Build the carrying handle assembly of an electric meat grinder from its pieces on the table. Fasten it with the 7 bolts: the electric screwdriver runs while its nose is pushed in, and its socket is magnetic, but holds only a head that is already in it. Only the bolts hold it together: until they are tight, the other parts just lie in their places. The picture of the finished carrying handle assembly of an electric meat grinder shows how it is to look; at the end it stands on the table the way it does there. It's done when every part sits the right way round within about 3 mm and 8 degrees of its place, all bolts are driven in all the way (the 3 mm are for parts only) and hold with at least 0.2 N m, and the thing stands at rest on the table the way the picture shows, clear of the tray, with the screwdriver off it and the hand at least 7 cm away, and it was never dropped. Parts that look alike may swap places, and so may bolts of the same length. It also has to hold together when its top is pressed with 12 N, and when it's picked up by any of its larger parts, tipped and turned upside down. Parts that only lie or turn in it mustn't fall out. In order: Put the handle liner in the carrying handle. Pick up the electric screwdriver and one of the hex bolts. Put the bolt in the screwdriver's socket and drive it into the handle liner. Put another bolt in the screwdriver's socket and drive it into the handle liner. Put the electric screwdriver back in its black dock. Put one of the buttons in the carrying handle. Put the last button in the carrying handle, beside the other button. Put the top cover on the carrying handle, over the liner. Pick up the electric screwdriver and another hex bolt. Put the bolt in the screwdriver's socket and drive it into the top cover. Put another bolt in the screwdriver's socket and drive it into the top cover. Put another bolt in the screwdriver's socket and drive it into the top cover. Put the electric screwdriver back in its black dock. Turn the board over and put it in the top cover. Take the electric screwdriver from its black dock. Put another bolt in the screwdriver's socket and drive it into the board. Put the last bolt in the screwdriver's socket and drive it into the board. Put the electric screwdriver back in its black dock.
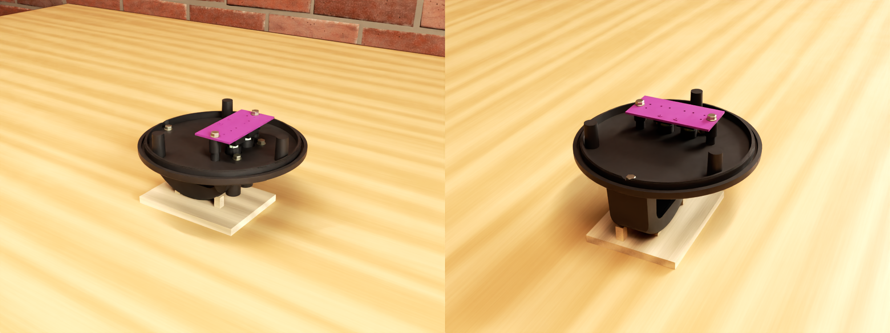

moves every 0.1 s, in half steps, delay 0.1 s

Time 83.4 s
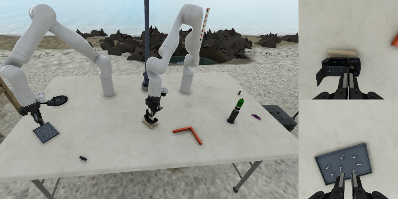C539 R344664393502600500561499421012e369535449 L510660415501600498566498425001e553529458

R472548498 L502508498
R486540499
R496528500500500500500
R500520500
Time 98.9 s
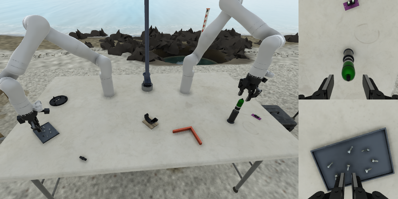C539 R339675392502600502560500420012e364541445 L648632425500600497524497403052e612515485

hold
hold
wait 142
R502502500500502500500 L498502500
R502504502 L498508500
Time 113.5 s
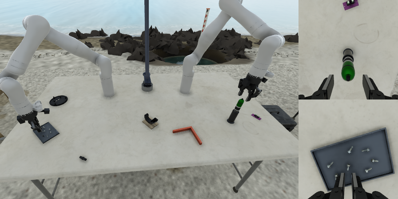C539 R339675392502600502560500420012e364541445 L648632425500600497524497403052e612515485

R504510504500504500500 L498518500
R504514504 L498528500
R504516502500504500500 L498538498
R502514502 L496546498
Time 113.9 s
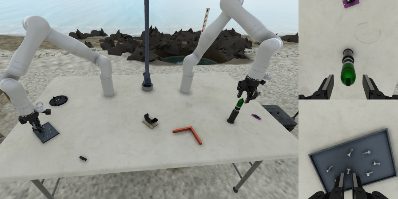C539 R339677393502600502558500418012e364542444 L647636425500600497524497403052e612516484

R502512502 L498546500
R500508500 L500540500
L500530500500500500500
R498504500500500500494 L498520500500500500460
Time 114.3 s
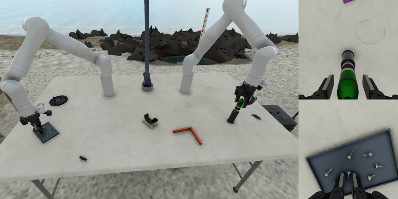C539 R340679393502600502557501418012e364543443 L647647425500600497524497403052e616519479

R498504500500500500494 L500508500500500500460
R498504500500500500494 L500502500500500500460
R502498500 L500500500500500500460
L500500500500500500490
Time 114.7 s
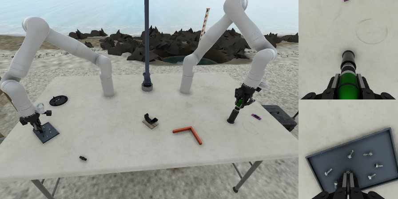C539 R339679393502600502557501418002e364543443 L647648425500600497524498403031e616519479

R500504500 L500500500500500500490
R498504498 L500500500500500500490
hold
hold
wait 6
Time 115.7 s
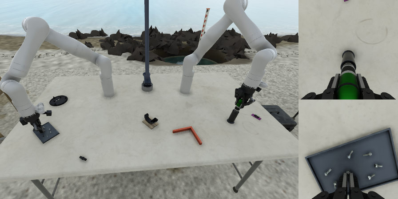C539 R339679393502600502557501418003e364543443 L647648425500600497524498403031e616519479

hold
hold
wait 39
Re412530567 Le529504518
hold
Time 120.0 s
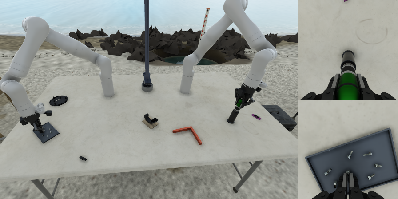C539 R339679393502600502557501418003e364543443 L647648425500600497524498403031e616519479

hold
hold
hold
hold
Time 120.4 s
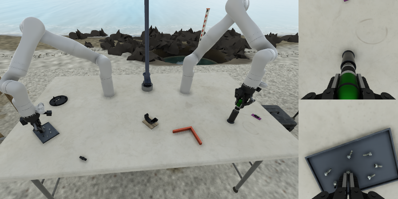C539 R340679393502600502557501418003e353546451 L647648425500600497524498403031e620520481

hold
hold
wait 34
L500494500
L500484500
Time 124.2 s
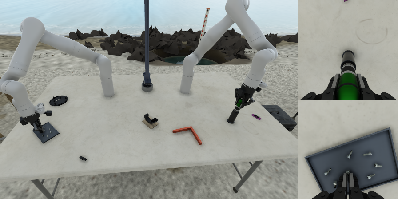C539 R339679393502600502557501418003e353546451 L647648425500600497524498403031e620520481

L500464500
L502446500
L502424498
L500408498
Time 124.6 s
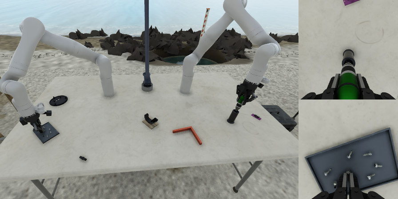C539 R339679393502600502557501418003e353546451 L647637425500600497524497403031e616517486

L494402498500502500500
L488406499500504500500
R500500502 L474420496500512500500
R500498502 L456436493500520500500
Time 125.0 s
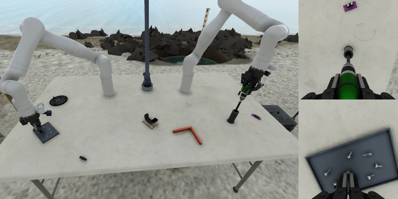C539 R339679393502600502557501418003e353546451 L645619425500600497521497402031e611514490

R500488502 L434460492502528500500
R502476498 L416478491500534500500
R512466499500500496500 L402492492500540500500
R526462502502500492500 L396494490500542500500
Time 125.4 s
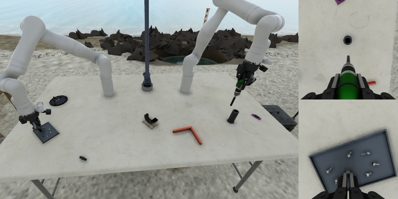C539 R341675393503600502557500418003e354544453 L627611422499600497495497400031e603511495

R544462503505502486500 L396496490502544500500
R564466500507504480500 L396498490502544500500
R582478503511504477500 L394496489500544502500
R596484502512504471500 L394494489500544502500
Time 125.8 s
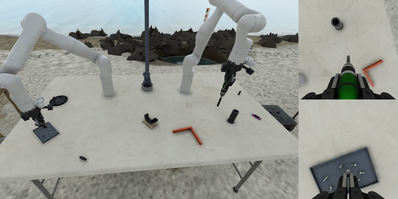C539 R353667394516598507555497417003e355543454 L605611420498600498463498407031e599510495

R606490503514506469500 L394496491500544500500
R606490503514506469500 L394498491500544500500
R610490501514504467500 L394498489500544502500
R606490503514504467500 L393496487500544502500
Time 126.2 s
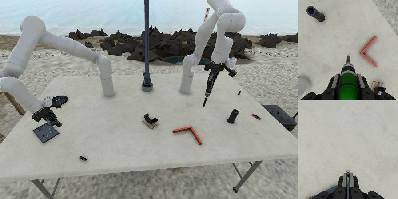C539 R376665394538591515551494414003e353547450 L582610418498600499434498425031e596510492

R608490503514504467500 L392496489500544500500
R608488505514504469500 L396496490498544500500
R608486505514504469500 L396496490500542502500
R608486503514504467500 L395494487500542502500
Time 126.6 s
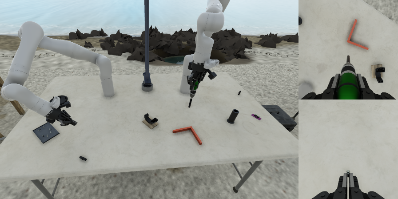C539 R399662395558578523546491412003e351553445 L559610415497600499413497450031e594513483

R604488502516504467500 L394498489500544500500
R604490502516504469500 L394498489500544500500
R606488501514504469500 L394498489500544500500
R604488502514504469500 L394496489500544500500
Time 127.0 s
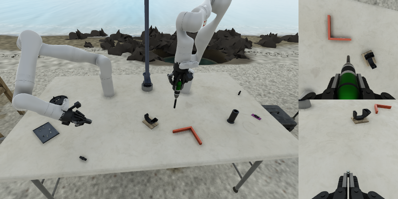C539 R421659395575560529542492410003e349563438 L536609412497600501402498481031e588517469

R602488504516504469500 L392498491498544502500
R604488504516504469500 L394500491498544502500
R604486502516504469500e502562460 L394500491500544500500
R604486502516502469500 L392498489500544500500
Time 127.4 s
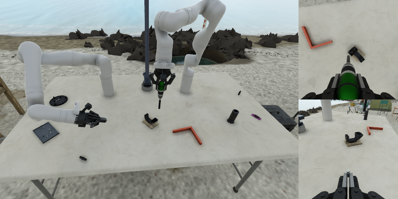C539 R444656396586538533538494408003e349575430 L513609410497600502401497515031e576525456

R602488504514502471500 L394500489500542500500
R598490506512502475500 L398500492498540502500
R590492510509502479500 L406504490498534502500
R579494511507502484500 L417506487498528500500
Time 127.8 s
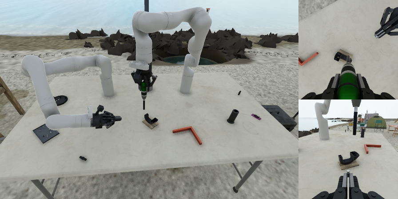C539 R462654397591520535537496407003e352586423 L493609408497600502409497540031e563533449

R565498514505502490500 L435512486500518500500
R549498513502502496500 L453512489500510500500
R531500510 L473508490498506502500
R520502507 L484506495
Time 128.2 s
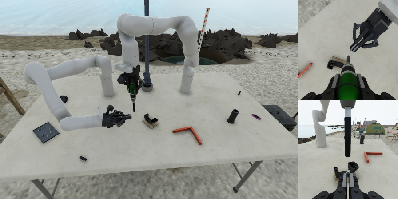C539 R475654400593513535536497407003e355593418 L480611405498600503414497551031e548542444

L494502496
R502500502 L498500498
hold
L500498500
